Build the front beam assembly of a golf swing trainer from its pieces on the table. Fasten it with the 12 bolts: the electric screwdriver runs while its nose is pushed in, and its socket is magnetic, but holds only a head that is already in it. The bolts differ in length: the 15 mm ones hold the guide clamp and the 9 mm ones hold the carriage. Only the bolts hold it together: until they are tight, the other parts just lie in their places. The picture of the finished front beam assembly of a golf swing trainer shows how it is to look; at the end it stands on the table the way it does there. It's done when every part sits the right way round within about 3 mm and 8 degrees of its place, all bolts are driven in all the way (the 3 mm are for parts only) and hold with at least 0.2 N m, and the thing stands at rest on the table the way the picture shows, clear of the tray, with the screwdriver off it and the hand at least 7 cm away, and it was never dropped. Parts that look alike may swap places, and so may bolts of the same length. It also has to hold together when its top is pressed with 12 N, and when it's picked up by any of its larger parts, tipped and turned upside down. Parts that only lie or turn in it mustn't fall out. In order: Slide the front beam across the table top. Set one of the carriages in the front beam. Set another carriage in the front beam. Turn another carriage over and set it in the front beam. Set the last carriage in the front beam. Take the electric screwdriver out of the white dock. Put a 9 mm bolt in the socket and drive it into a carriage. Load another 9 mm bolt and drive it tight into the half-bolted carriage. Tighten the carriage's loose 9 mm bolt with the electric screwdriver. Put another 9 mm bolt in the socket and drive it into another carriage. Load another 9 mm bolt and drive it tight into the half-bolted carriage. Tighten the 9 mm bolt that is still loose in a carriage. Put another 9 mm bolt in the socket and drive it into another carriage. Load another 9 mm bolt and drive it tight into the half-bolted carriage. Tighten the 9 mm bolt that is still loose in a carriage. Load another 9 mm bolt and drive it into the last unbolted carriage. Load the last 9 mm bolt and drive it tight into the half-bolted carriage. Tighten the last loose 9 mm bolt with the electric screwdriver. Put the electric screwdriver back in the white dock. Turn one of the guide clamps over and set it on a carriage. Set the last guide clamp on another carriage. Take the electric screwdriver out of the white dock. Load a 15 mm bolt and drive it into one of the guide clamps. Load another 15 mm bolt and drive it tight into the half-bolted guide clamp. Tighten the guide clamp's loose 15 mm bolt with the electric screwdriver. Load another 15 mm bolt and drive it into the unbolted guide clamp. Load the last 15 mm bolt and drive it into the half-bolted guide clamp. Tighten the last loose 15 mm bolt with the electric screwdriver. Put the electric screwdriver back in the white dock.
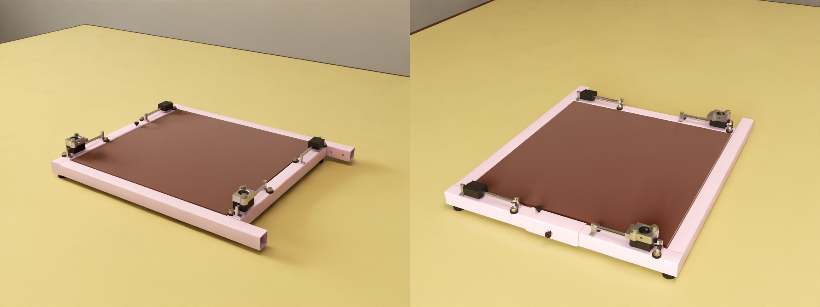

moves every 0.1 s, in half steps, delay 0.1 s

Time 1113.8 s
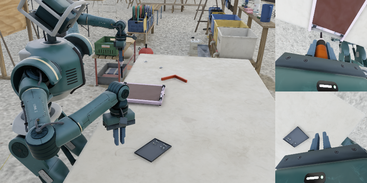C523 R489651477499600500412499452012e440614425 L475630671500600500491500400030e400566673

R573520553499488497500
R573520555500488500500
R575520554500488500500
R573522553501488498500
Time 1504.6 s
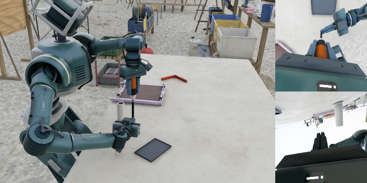C523 R496657531523515596403500524002e422626443 L497625532499600499416499446030e499584606

L498500504503534499500
L497500501503534499500
L498500499503530499500
L500502500503518499500
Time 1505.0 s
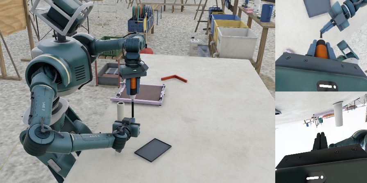C523 R496657532523515596403500523001e422626443 L496625532500600500405500469030e499584605

L502500501502500501500
L502500501502470501500
L500500500503446499500
L498502499501436498500
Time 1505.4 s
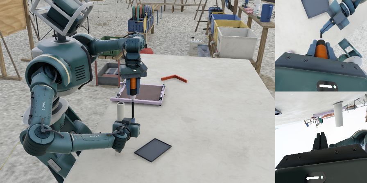C523 R496657531523515596403500523001e422626443 L497625532500600500411500454030e499584605

L498502499501434498500
L500500500500434500500
L500500500502434501500
L498500499500434500500
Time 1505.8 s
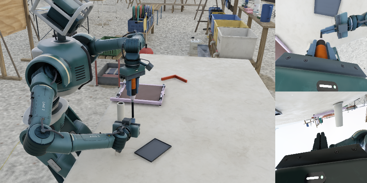C523 R496657531523515596403500524001e422626443 L496625531500600500438500421030e498582605

L498502499501434498500
L499502497500436500500
L501500498500444500500
L500500500500472500500
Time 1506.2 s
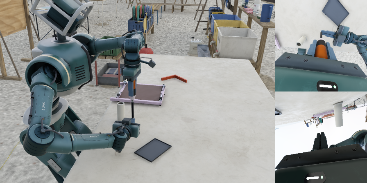C523 R496657531523515596403500524001e422626443 L496625531500600500482500402030e498581605

L500500500500502500500
L500502500
hold
hold
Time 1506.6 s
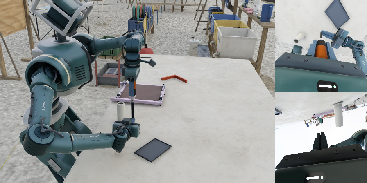C523 R496657531523515596403500524002e422626443 L496625531500600500485500401030e498581605

hold
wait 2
Le494482503
hold
hold
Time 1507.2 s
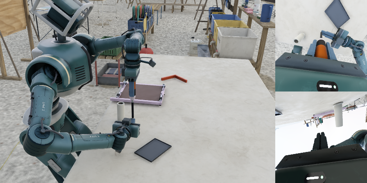C523 R496657531523515596403500524002e422627442 L496625531500600500485500401030e497579606

hold
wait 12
L500498500
R500500500502500501514 L499496502
R500500500500500500505 L499496502
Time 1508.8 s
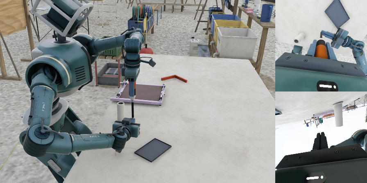C523 R496657531523514596403500523011e422627442 L496625531500600500485500401030e497578606

R498502499500500500500 L500496500
L500492500
L498488499
L500482500
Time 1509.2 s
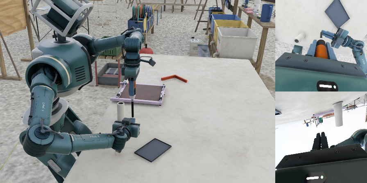C523 R496657531523514596403500523003e422627442 L496624531500600500485500401030e497578606

L500476500
L500478500
L500482500
L500488500
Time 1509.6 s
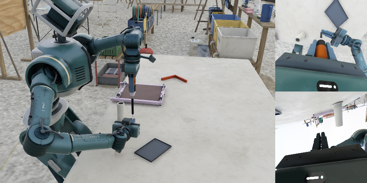C523 R496657531523514596403500523003e422627442 L496619531500600500485500401030e496576605

hold
hold
hold
hold
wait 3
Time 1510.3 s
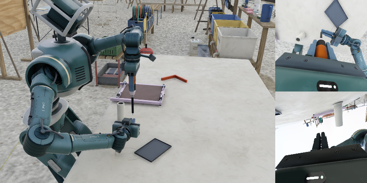C523 R496657531523515596403500523003e422627442 L496619531500600500485500401030e496576605

hold
hold
hold
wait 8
R500498496 L500496500
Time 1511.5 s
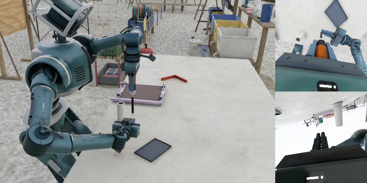C523 R496657531523515596403500523003e422627442 L496619531500600500485500401030e496576605

R500498491 L500494500
R497496480498500499500 L502492501
R491494470494500499500 L503492504
R484492462483498498500 L508494515
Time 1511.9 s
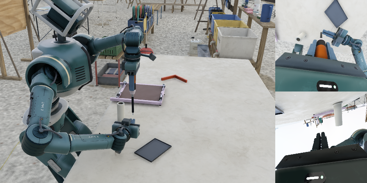C523 R495656527523516596403501524003e419624441 L496618532500600500485500401030e496575606

R478490456471496495500 L515498531
R475490454456492492500 L527502551
R472488451441490491500 L537506570
R471488448432486491500 L544508583
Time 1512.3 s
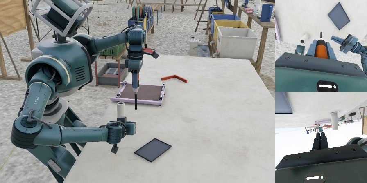C523 R490654517520544587402512517003e413612438 L502618542500600500485500401030e499576616

R470488443430482491500 L545508590
R470488438429480493500 L545508593
R468486437429478496500 L546510591
R468484437429474500500 L539508587
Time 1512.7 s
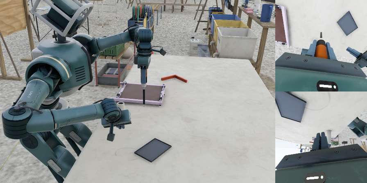C523 R483651505513582556402520494003e410605437 L512621561500600500485500401030e500579634

R469482435430472503500 L532504583
R471482436435474506500 L515504586
R473482440442476507500 L493506589
R479484455455478508500 L476506591
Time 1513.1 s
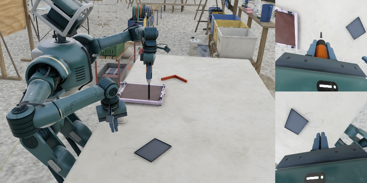C523 R477648491504599514405508469003e417605437 L515622580500600500485500401030e498582652

R486490472471484507500 L468506589
R491496486484492505500 L464506592
L463506594
L465504595
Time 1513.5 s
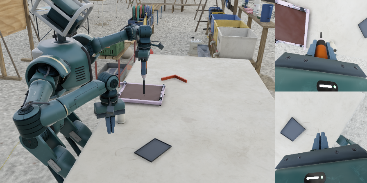C523 R475646487501600500407501462003e420606438 L508624600500600500485500401030e489586671

R500500500 L466502593
L466502596
L466502596e422514574
L467504594
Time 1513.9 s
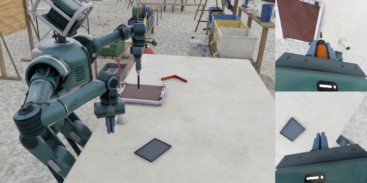C523 R475646487500600500408500462003e420606438 L500625620500600500485500401030e474590688

L468504592
L468504592
L467504594
L465504595
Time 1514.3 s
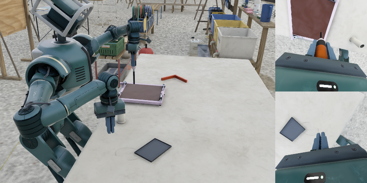C523 R475646487500600500408500462003e420606438 L493626640500600500485500401030e454595700

L465504595
L466500593
L464498592
L465500590
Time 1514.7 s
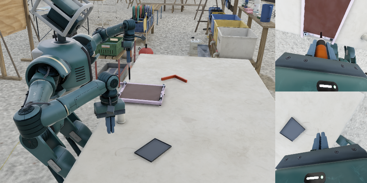C523 R475646487500600500408500462003e420606438 L486627661500600500485500401030e432601705

L469502590
L474506586e420500497
L478508579e426484494
L482510563e440478493
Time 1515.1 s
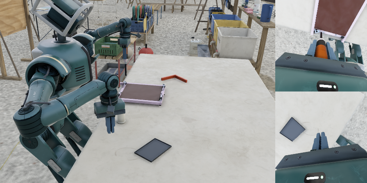C523 R475646487501600500408500462003e420605438 L480628679500600500485500401030e415601705

L487512541e456480492
Re503502499 L494510519
R500500500 L497508505e486486497
Re502506501
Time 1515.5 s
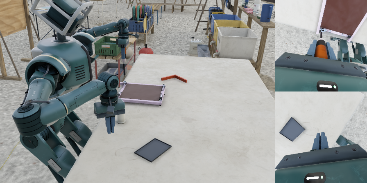C523 R475646487500600500408500462003e420604438 L478631685500600500485500401030e409599703

L498500499e492482498
hold
hold
hold
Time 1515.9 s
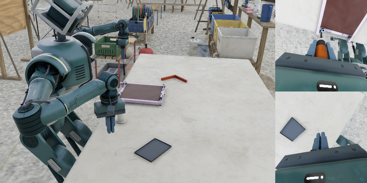C523 R475646487500600500408500462003e420604438 L478631685500600500485500401030e408597703

hold
hold
hold
hold
hold
hold
L500498500
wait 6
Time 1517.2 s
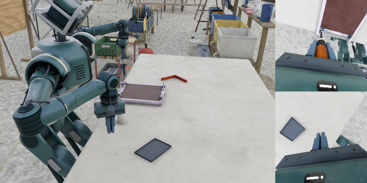C523 R475646487500600500408500462003e420604438 L478631685500600500485500401030e408597703

hold
hold
hold
hold
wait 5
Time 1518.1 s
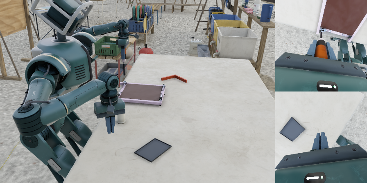C523 R475646487500600500408500462003e420604438 L478631685500600500485500401030e408597703

hold
hold
hold
hold
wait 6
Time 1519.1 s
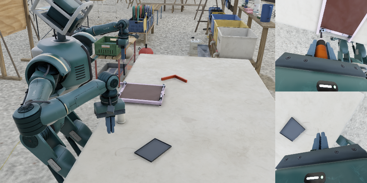C523 R475646487500600500408500462003e420604438 L478631685500600500485500401030e408597703

hold
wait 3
L498500499
L499504497
L498508495e494488499
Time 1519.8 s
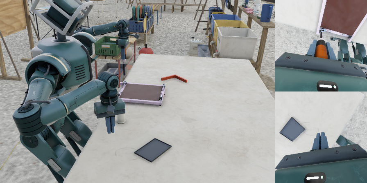C523 R475646487500600500408500462003e420604438 L477631685500600500485500401030e408597703

Re500500500 L499512493
L498516495e490486497
L497518496
L497512496
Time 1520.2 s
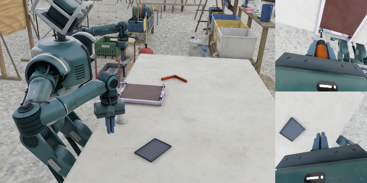C523 R475646487500600500408500462003e420604438 L477635684499600500485500401030e406594703

L498510499
hold
hold
hold
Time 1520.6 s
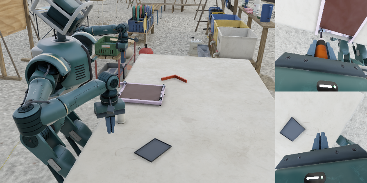C523 R475646487501600500408500462003e420604438 L477637683500600500485500401030e406594703

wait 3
L500500500
L500502500
L500506500
hold
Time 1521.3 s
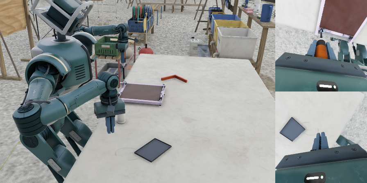C523 R475646487500600500408500462003e420604438 L477637683500600500485500401030e406594702

L498502499
hold
hold
L502500501
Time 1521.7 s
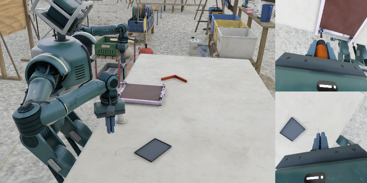C523 R475646487501600500408500462003e420604438 L477637683500600500485500401030e405594702

L502500501
hold
L499500502
L497502501
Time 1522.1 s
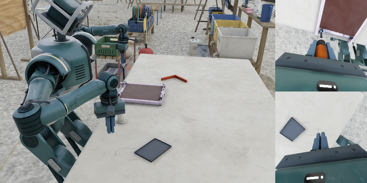C523 R475646487500600500408500462003e420604438 L477638684500600500485500401030e405594702

hold
L498500499
L499502497
hold
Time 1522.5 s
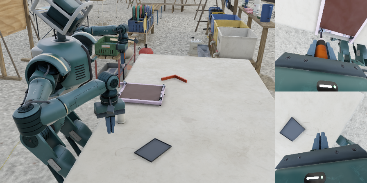C523 R475646487500600500408500462003e420604438 L477639683500600500485500401030e405594702

L501502498
hold
L502502501
hold
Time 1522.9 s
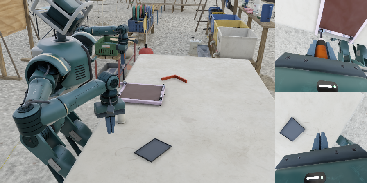C523 R475646487500600500408500462003e420604438 L477639683500600500485500401030e405594702

hold
hold
hold
Le489388478
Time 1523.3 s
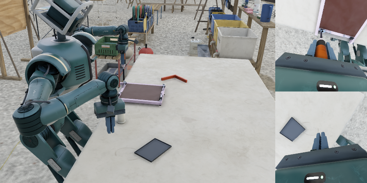C523 R475646487500600500408500462003e420604438 L477639683500600500485500401030e405594702

hold
L504494500
L510496503
L511502506
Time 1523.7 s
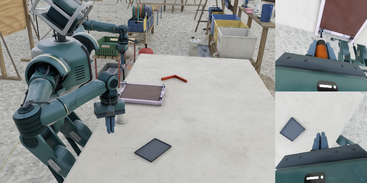C523 R475646487501600500408500462003e420605438 L478639684499600500485500401030e405580700

L507502504
L503502499
hold
hold
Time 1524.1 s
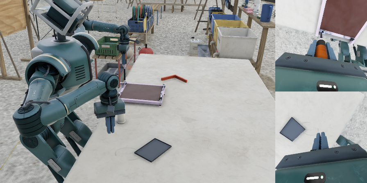C523 R475646487501600500408500462003e420605438 L479639684500600501485501401030e406580700

hold
hold
L498500499
L496500498
